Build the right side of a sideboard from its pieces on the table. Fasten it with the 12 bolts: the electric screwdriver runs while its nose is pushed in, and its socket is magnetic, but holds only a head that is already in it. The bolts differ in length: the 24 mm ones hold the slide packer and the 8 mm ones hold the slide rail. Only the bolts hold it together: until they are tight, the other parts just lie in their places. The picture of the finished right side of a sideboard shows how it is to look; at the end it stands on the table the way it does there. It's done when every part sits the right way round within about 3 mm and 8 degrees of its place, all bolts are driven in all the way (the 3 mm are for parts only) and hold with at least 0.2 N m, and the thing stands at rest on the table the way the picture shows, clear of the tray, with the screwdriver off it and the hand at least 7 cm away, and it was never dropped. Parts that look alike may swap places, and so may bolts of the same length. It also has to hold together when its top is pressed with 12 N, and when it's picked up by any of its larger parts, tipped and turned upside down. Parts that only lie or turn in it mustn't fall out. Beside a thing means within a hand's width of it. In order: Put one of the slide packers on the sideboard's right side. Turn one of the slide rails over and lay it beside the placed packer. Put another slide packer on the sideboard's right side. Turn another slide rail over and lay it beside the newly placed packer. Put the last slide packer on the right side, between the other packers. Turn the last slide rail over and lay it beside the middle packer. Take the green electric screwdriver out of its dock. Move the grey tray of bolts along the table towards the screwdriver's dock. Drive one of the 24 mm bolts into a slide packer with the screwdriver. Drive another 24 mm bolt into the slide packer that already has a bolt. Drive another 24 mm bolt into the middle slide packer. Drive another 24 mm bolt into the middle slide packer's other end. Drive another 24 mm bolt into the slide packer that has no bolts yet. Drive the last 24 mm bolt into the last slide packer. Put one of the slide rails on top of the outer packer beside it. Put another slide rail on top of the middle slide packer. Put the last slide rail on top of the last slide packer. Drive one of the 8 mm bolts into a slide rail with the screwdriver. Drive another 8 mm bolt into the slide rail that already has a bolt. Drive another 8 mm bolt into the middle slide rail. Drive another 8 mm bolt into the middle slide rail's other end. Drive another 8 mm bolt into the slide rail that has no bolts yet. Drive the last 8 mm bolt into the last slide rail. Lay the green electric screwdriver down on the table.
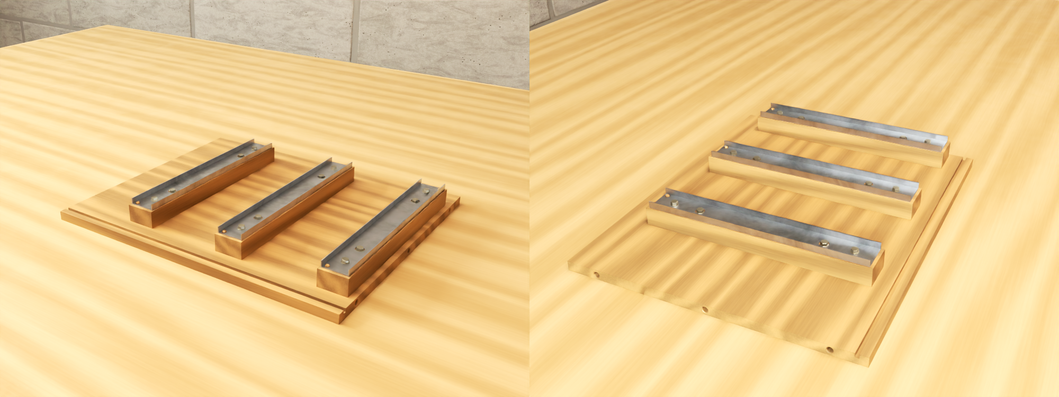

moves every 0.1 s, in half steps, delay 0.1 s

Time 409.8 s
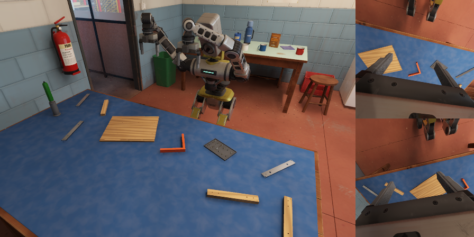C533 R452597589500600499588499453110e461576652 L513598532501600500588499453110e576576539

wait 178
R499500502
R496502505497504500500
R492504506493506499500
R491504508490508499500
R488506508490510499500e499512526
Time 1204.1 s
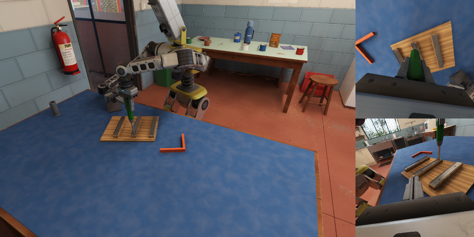C533 R411661543580518443442500419002e399642638 L434638482500600499418501558028e505571481

L500492500500490500500
R500500500 L500486500
L500486500
hold
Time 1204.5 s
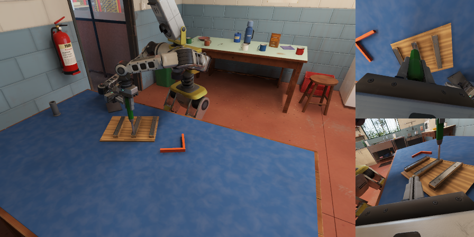C533 R411661543580518443442500419002e399642638 L434636482500600499416501554028e506570481

hold
hold
L500496500
hold
hold
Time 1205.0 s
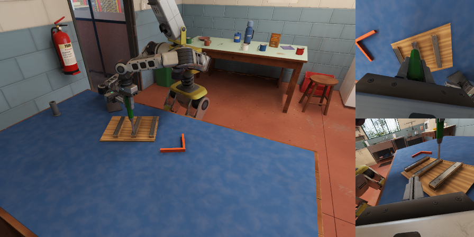C533 R411661543580518443442500419002e399642638 L435635482500600499416501554028e506569482

hold
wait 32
L500490500
L499470502
L493456518
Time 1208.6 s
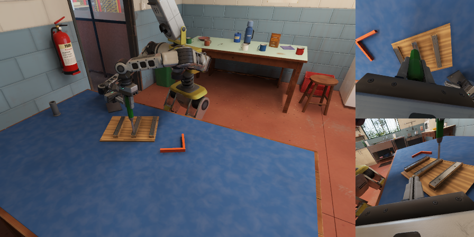C533 R411661543580518443442500419002e399642638 L435634482500600499416501554028e506569482

L483456548
L472464573500502500500
L466470586
L464474588e459476539
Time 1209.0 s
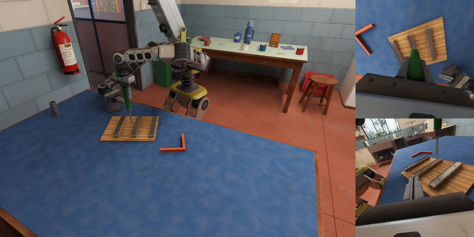C533 R411661543580518443442500419002e399642638 L430625494500600499416501555028e502565485

L466476586500502500500
L467476588
L466476589502502501500
L464476588
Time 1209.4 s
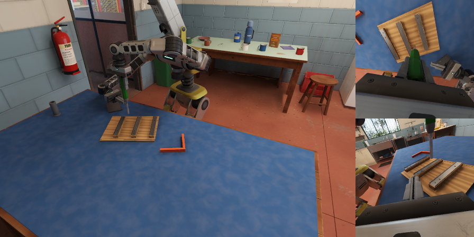C533 R411661543580518443442500419002e399642638 L422620513500600499417501556028e493560494

L464476588500502500500
L466476589
L466476589500502500500
L469482576
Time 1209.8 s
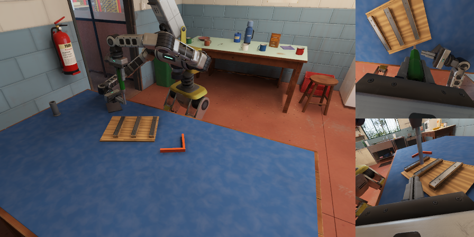C533 R411661543580518443442500419002e399642638 L414615533501600499418501557028e483558506

L479496553502502501500
L489504528
L497502510
R500498500
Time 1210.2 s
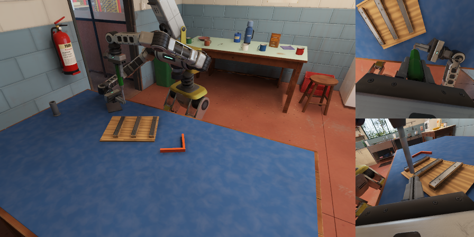C533 R411661543580518443442500419002e399642638 L410614543500600500418500558028e477559515

hold
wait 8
L500500500
L500506500
L500512500
